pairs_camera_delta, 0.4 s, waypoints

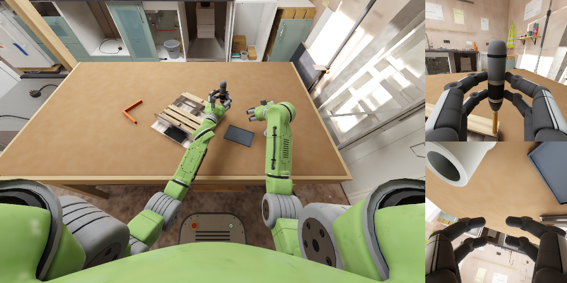R 232 -159 746, 0 -27 96, -92 38 11, 30, tips 18 -23 131, 18 23 131, -18 23 131, -18 -23 131. L 48 -228 724, 34 -81 48, 94 28 -19, 23, tips 19 20 145, 18 -20 146, -18 -20 146, -18 20 145. Base. Head 0 58. Camera 1418, 0 -53 -85

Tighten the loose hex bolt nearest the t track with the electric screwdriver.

R: position x=+0 y=+0 z=+1 index index_x=+0 index_y=+0 index_z=+0 middle middle_x=+0 middle_y=+0 middle_z=+0 ring ring_x=+0 ring_y=+0 ring_z=+0 | L: position x=+0 y=+4 z=+6 rotation rx=-0.5 ry=-0.2 rz=+0.1 grip=-15 thumb thumb_x=-1 thumb_y=-30 thumb_z=-15 index index_x=-1 index_y=+45 index_z=-29 middle middle_x=-1 middle_y=+44 middle_z=-27 ring ring_x=-1 ring_y=-41 ring_z=-24 | base forward=+0 left=+0 turn_left=+0.0
